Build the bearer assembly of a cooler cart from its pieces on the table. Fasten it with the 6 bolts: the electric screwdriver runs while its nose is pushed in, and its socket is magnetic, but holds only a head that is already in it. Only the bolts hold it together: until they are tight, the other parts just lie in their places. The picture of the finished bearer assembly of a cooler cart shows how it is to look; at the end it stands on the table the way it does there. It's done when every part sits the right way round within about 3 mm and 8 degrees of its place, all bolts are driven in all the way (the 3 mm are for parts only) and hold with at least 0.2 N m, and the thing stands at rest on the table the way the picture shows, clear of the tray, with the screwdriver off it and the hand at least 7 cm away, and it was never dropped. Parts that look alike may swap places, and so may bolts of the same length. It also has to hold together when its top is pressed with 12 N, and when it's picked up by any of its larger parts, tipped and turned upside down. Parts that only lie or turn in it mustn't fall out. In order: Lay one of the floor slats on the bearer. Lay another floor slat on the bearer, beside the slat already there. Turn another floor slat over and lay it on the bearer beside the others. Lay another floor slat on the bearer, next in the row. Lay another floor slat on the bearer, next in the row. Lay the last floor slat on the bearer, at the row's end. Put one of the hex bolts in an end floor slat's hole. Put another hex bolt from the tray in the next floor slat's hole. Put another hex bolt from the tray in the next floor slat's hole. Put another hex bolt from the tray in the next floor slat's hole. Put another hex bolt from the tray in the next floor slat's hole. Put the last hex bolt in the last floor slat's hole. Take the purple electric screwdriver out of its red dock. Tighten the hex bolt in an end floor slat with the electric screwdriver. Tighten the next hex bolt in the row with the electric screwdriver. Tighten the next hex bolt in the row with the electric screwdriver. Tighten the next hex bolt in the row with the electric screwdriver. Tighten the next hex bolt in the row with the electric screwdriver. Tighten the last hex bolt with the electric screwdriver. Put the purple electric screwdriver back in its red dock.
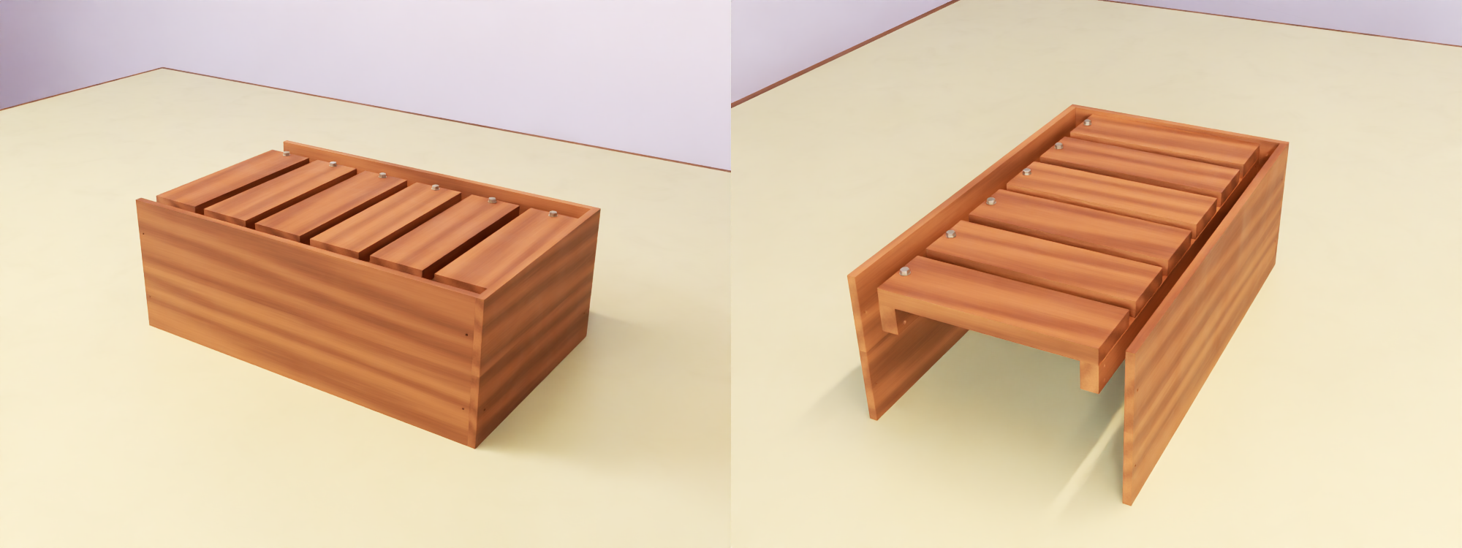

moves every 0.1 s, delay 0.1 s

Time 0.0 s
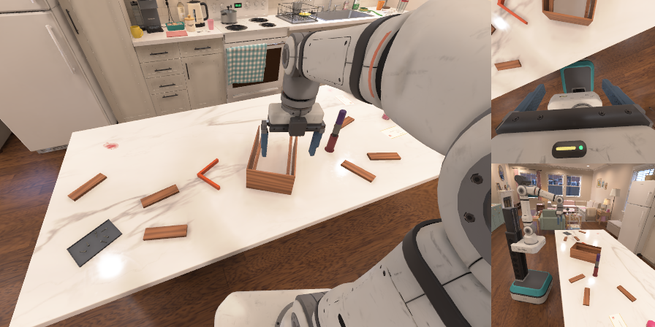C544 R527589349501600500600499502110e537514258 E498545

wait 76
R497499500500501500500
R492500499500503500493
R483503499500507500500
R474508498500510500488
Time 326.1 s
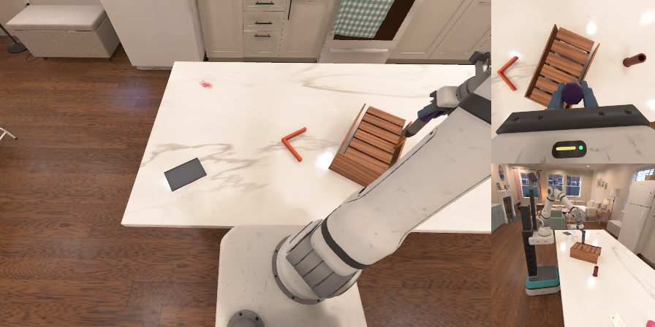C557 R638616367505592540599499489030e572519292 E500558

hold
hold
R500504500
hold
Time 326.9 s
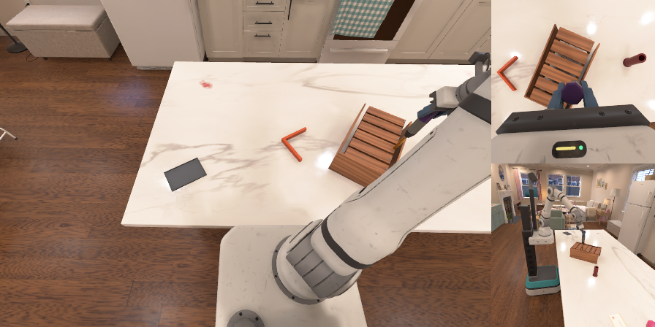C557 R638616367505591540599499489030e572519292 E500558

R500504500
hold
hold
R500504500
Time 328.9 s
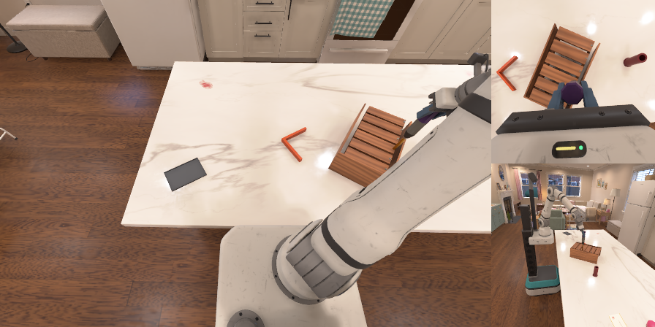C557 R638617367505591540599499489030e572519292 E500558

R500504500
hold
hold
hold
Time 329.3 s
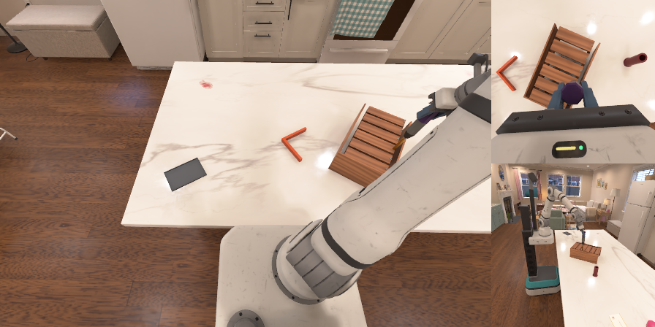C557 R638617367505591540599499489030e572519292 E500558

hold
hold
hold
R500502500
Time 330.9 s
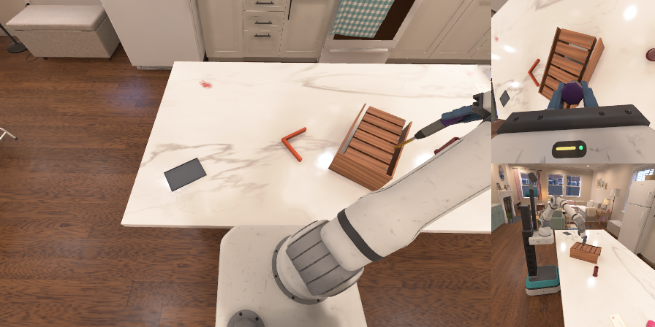C557 R656618365468585542591540490030e598536298 E500558

R489482513499500488500
R487481517498500485500
R486484517498500483500
R486487517498500484500
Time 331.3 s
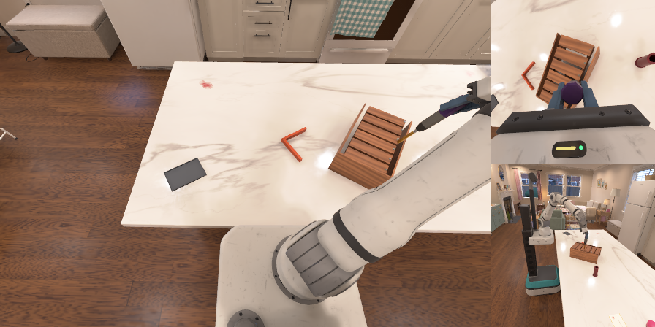C557 R652612370481589541596525490030e590530298 E500558

R486489516499500485500
R489492513499500488500
R492495508499500492500
R497497504500500496500
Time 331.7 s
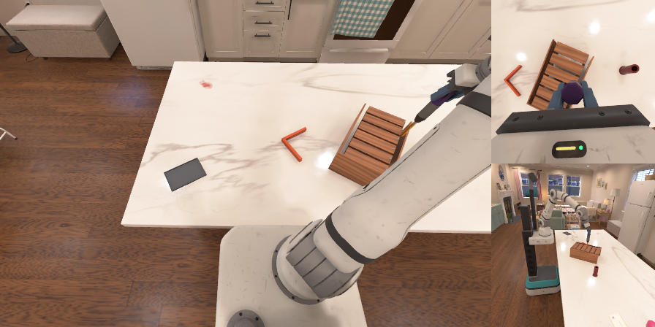C557 R646608377502592539599503489030e579524298 E500558

hold
hold
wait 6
R499499499
R499504498
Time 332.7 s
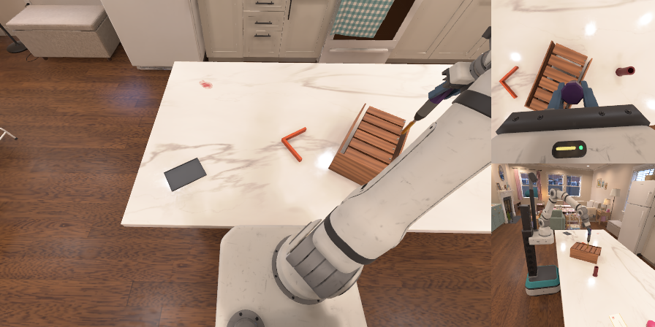C557 R646608378505592539599499489030e577523298 E500558

R499509497
R500512497
R500510499
R500507500
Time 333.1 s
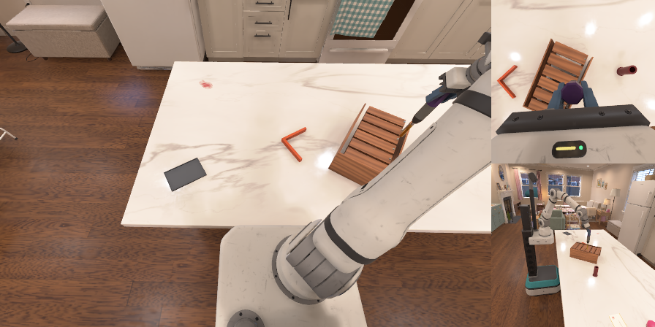C557 R645612377505592539599499489030e578524298 E500558

R499505500
R499504499
R500503499
R500504500
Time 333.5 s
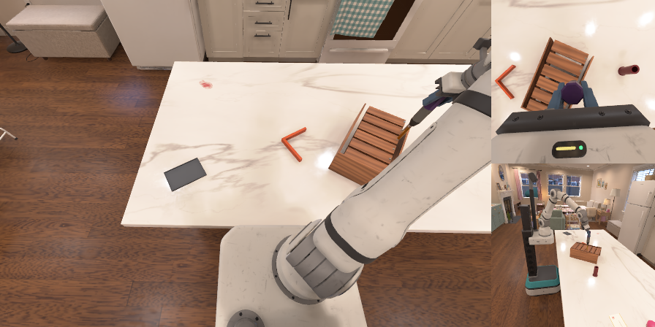C557 R645614377505592539599499489030e578524299 E500558

R500505500
R499502500
R500499500
hold
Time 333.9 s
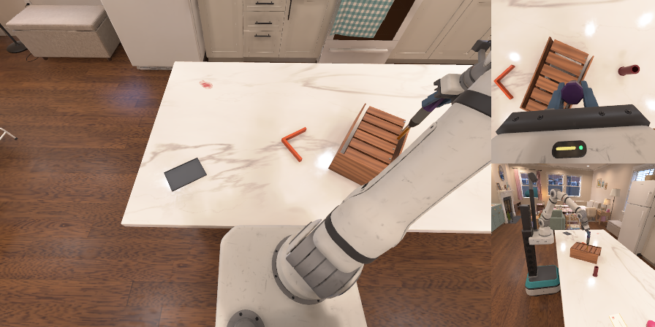C557 R645615377505592539599499489030e578524299 E500558

hold
hold
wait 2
R500502500
R500504499
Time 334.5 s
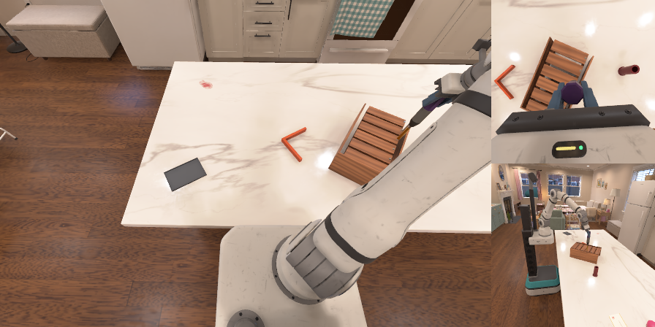C557 R645615377505592539599499489030e578524299 E500558

R499505499
R500505500
R500504500
R500504500
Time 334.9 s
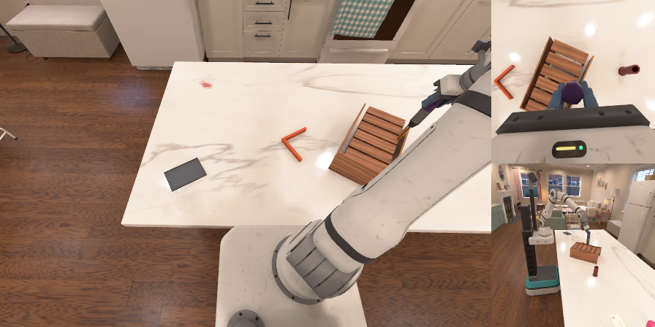C557 R646616377505592540599499489030e579524299 E500558

hold
hold
hold
R500504500
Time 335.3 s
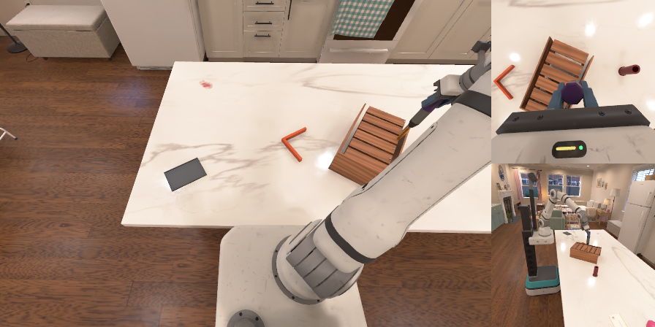C557 R646616377505592540599499489030e579524299 E500558

hold
hold
hold
R499504500
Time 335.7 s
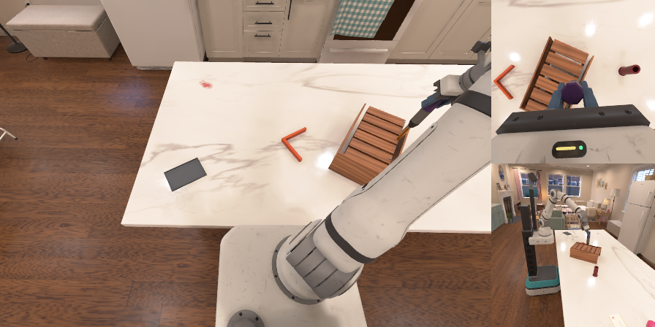C557 R646616377505592540599499489030e579524299 E500558

hold
hold
R500504500
hold
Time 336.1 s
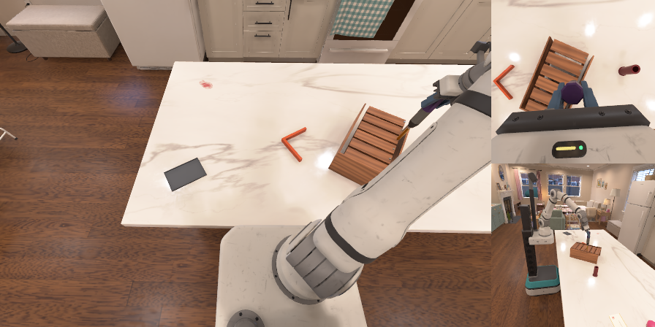C557 R645616377505592540599499489030e579524299 E500558

hold
hold
hold
R500504500
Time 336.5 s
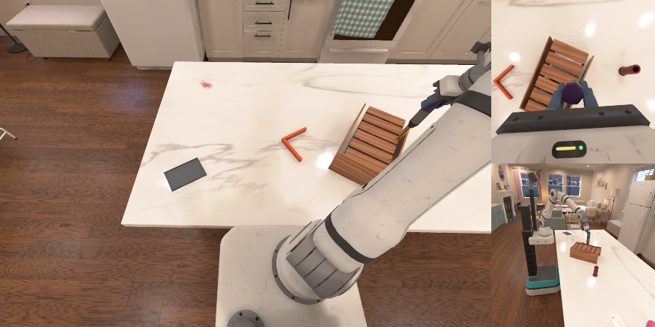C557 R646616377505592540599499489030e579524299 E500558

hold
hold
hold
R500504500
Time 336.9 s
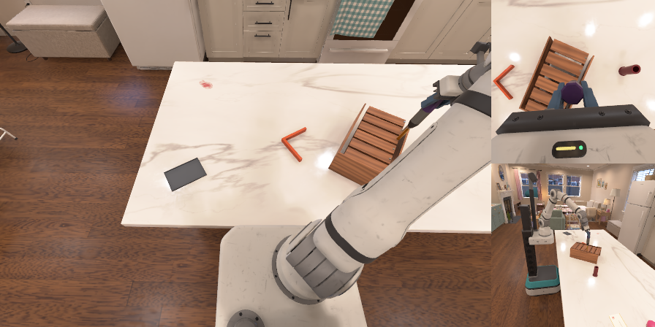C557 R646616377505592540599499489030e579524299 E500558

hold
hold
R499504500
hold
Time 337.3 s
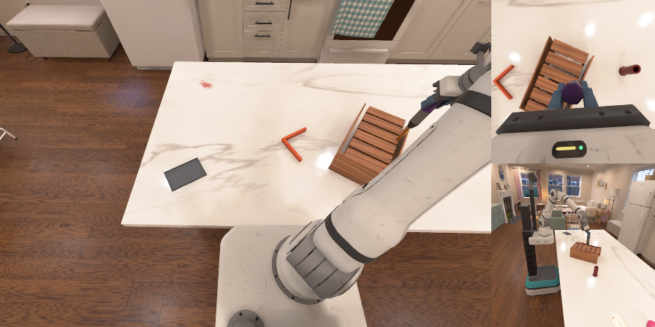C557 R646617377505592540599499489030e579524299 E500558

hold
R500504500
hold
hold
